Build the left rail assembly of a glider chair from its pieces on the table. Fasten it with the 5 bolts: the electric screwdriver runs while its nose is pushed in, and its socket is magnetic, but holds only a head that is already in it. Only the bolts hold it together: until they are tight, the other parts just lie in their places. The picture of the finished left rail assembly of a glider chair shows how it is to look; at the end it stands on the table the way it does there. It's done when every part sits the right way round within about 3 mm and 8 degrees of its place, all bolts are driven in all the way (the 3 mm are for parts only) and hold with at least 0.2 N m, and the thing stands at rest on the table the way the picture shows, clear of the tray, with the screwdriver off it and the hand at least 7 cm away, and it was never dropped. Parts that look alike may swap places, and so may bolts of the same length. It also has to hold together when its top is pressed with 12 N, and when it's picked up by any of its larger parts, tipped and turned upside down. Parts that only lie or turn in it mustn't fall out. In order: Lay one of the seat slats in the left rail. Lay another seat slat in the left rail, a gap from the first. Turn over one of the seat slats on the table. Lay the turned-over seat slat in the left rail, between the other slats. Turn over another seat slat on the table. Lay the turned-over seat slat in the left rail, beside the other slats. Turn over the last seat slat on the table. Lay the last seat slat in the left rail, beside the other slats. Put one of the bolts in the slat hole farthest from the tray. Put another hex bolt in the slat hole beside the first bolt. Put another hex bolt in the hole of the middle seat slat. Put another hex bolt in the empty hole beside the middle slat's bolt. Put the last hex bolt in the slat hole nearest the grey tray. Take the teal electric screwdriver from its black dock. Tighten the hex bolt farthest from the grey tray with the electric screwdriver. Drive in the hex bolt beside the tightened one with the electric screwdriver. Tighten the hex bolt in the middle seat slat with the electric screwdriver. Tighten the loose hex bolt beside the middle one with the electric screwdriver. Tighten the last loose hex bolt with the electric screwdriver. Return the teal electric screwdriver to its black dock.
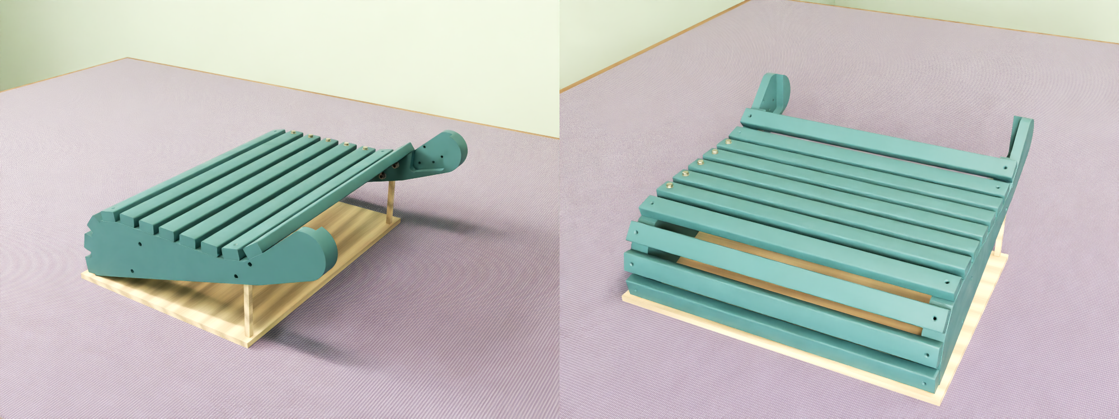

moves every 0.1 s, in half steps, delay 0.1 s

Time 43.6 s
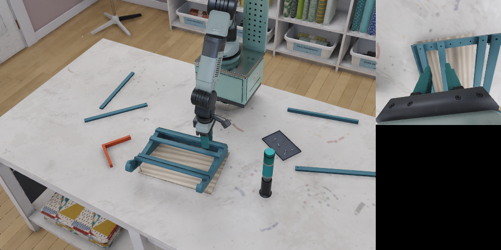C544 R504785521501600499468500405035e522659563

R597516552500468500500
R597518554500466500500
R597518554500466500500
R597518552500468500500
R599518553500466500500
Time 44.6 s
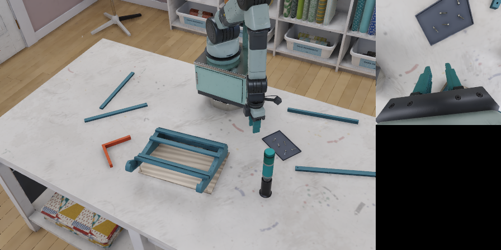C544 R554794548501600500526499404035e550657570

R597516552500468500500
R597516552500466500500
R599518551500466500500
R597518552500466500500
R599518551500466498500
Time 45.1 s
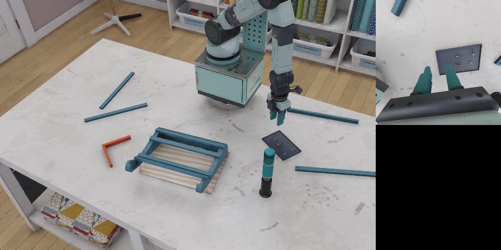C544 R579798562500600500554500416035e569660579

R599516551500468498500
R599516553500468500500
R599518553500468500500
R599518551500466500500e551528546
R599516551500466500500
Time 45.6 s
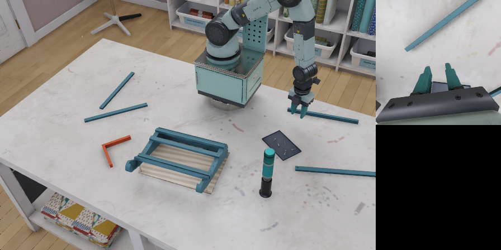C544 R605803575500600500576500435035e587666593

R599516551500468500500
R597516552500468498500
R585516546502470498500
R568516539502476500500
R545518523500486500500
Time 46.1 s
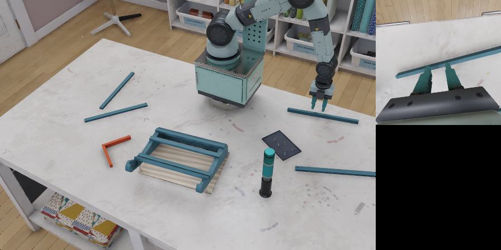C544 R632807589501600501592500462035e600676605

R523518512500492498500
R507514503
R502504500500500500500
R500500500
hold
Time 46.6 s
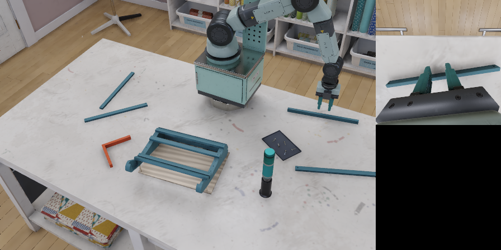C544 R636811592500600501594500466035e602679606

hold
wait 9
R500500498
R494500487
R489502473
R485502460
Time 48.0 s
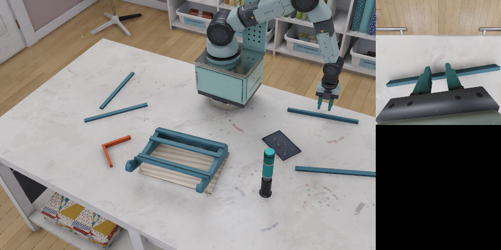C544 R635811591500600501594500466035e601679606

R481502449
R481506451
R485510462
R493516483
R498516498
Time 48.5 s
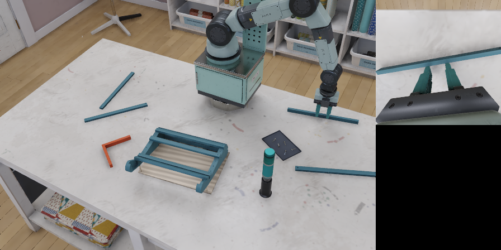C544 R631812580500600501594500466035e599680597

R501510508
R504500511
R504496513
R504494513
R504494513
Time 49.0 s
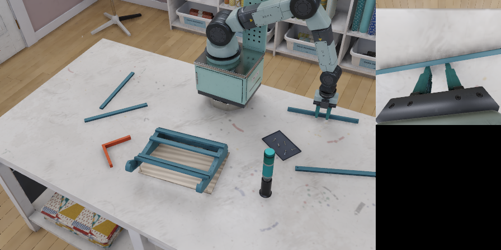C544 R632814581500600500594500466035e600681598

R504492513
R504486511
R504478509
R503482506
hold
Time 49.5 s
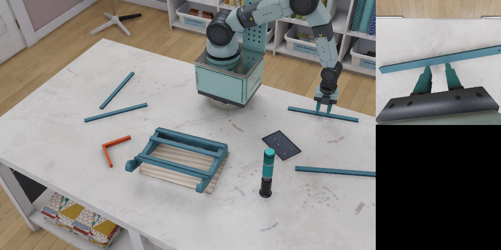C544 R632810584500600501594500466035e600679601

hold
hold
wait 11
R500496500
R500486500
R502476500500506500500
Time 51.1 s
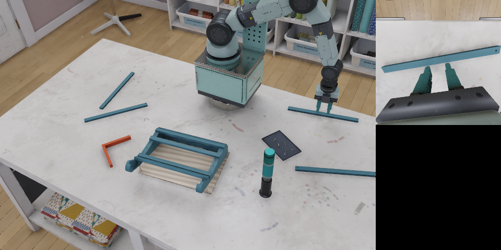C544 R633808584500600501594500466035e599677602

R510474498500520500500
R518480497500536500500
R524488498500552500500
R530494497500562500500
R532494496500566500500e514512520
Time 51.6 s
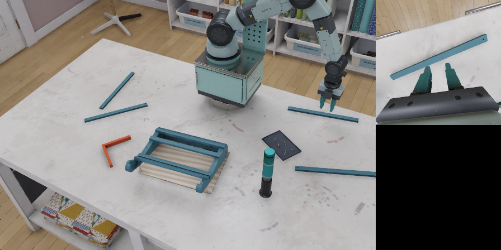C544 R637804584501600501577500436035e600676606

R532494494500568500500e507510507
R529494493500566500500e506510497
R530494495500566500500e506510497
R532494494500568500500e506510499
R532494494500566500500e506512499
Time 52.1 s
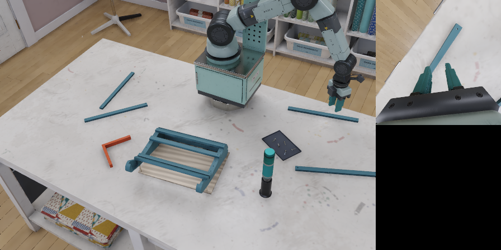C544 R646802582501600500526500403035e602679607

R532494494498566500500e506512497
R532496494498566500500e506514497
R526498495500558500500
R522500496500546498500e506512499
R514508498500530498500
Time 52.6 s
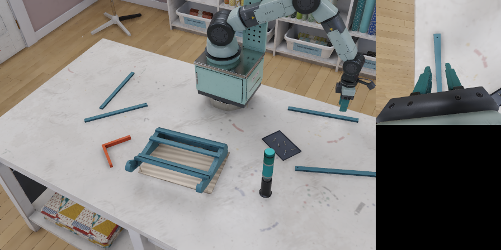C544 R652801581501600500477500403035e603682607

R508514497500516500500
R502512500
hold
hold
hold
hold
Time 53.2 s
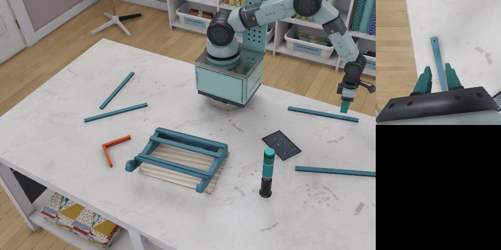C544 R654803581501600500467500406035e604684607

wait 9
R500502500
R502512500
R502526500
R502538500
R502542498
R500538498
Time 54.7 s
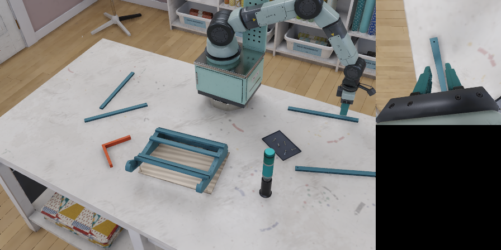C544 R654808581501600500467500406035e606688606

R500528500
R500518500
R500512500
R500510500
R500508500
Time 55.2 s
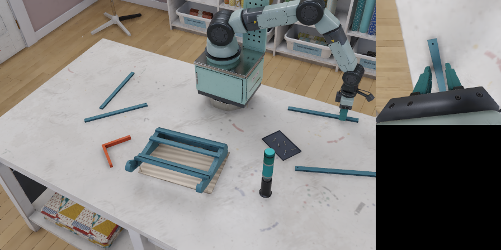C544 R654815580501600500467500406035e607693605

R500504500
hold
R500500500500500500466
hold
hold
hold
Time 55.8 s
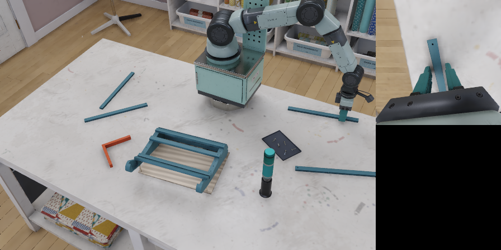C544 R654816580501600500467500406032e608694605

hold
hold
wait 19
R500494500
R500482500
R493468495
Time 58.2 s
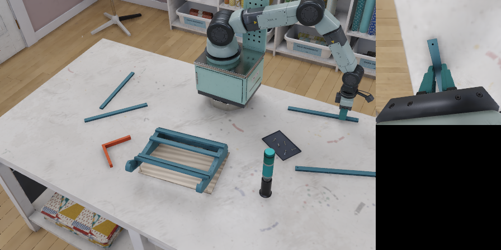C544 R654815580501600500467500406019e608694605

R474454488e485454507
R449448479e479444510
R427454466e475442509
R413462459500502500500e471446497
R409466457
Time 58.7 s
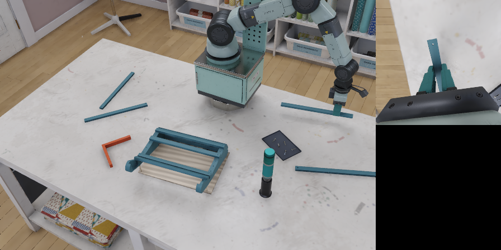C544 R640803574501600500466500406019e601679606

R409466455
R404466454
R405470458
R405472458500502502500
R402472454
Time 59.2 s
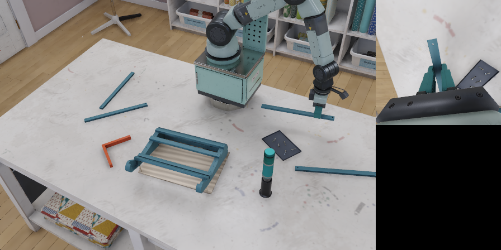C544 R618795564501600499466500406019e591668598

R405476458
R403478456
R405480456
R404482452
R404482452500502500500
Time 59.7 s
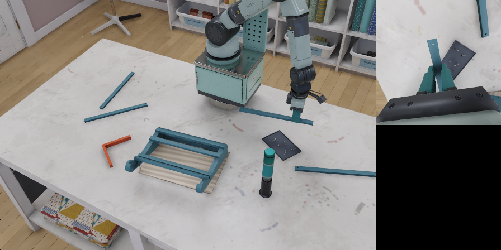C544 R590789551501600499465500406019e574658586

R402484452
R405486456
R401486455
R401486455
R403488456
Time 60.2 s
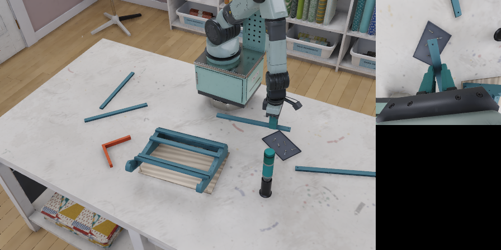C544 R565785539501600499464500407019e557654577

R401492455
R400494453500502500500
R402496454
R402498454
R402502454
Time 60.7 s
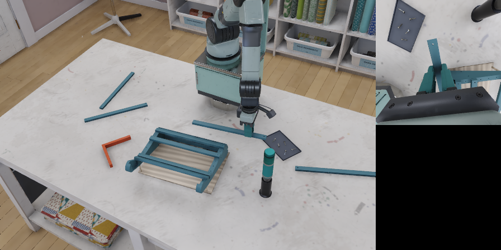C544 R542784528502600499464500407019e544654571

R401504455
R405506456
R401508455500502500500e436522471
R404508454
R402510454
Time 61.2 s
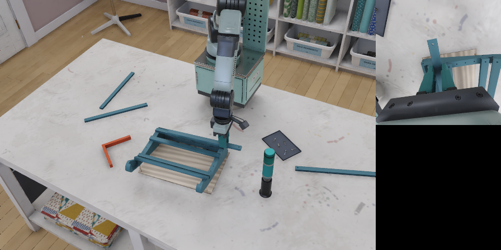C544 R514785515502600500463500407019e525660561

R405508456
R414512461498502502500
R436518471
R462526482
R480528491
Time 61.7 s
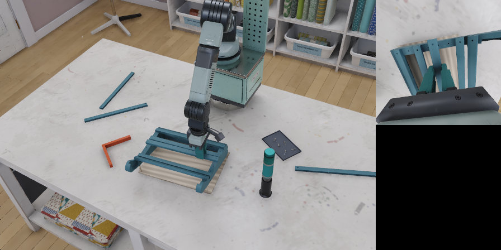C544 R495790507501600499462500407019e514668556

R493524497500500500500
hold
R500504500
hold
hold
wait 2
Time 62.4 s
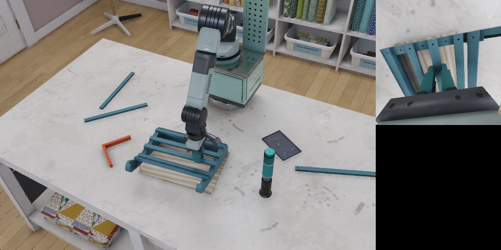C544 R494793506502600499462500407019e513671554

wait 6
R498500498
R496502499
R496506499
R500506498
R500506500
R500506500
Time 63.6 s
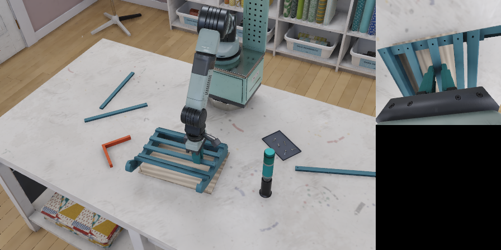C544 R493794506501600499462500407019e513672553

hold
R500504500
hold
hold
hold
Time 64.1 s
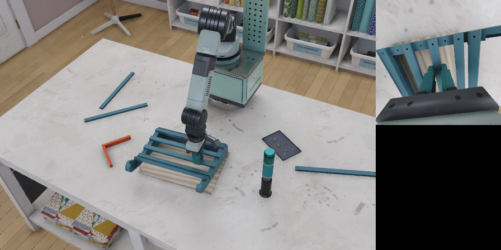C544 R493795506501600499462500407019e513672553

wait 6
R502500502
hold
hold
hold
R502502500500500498514
R502502500500500498505
hold
R500500500
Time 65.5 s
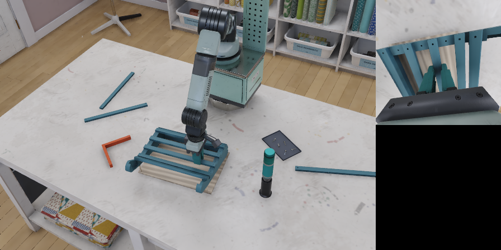C544 R494795506501600499462500407022e513672553

hold
hold
R502496500
R500486500
R500476500
